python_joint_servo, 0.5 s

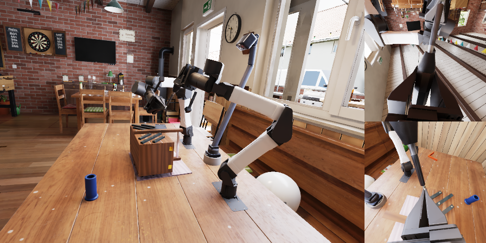R joints 28 11 77 71 30 97, 300 20 320, -25 85 -47, 88 40 26, 1. L joints 38 -39 113 4 59 -10, 248 53 440, 35 -92 18, 88 39 27, 34. Camera 474 923 483, -28 -93 -24, -96 27 7
right.servo_j([0.491, 0.193, 1.348, 1.231, 0.526, 1.690])
right.gripper.move(0.001)
left.servo_j([0.658, -0.685, 1.974, 0.072, 1.033, -0.168])
left.gripper.move(0.034)

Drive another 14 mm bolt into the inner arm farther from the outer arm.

right.servo_j([0.491, 0.193, 1.347, 1.235, 0.516, 1.689])
right.gripper.move(0.000)
left.servo_j([0.649, -0.676, 1.974, 0.069, 1.033, -0.168])
left.gripper.move(0.023)
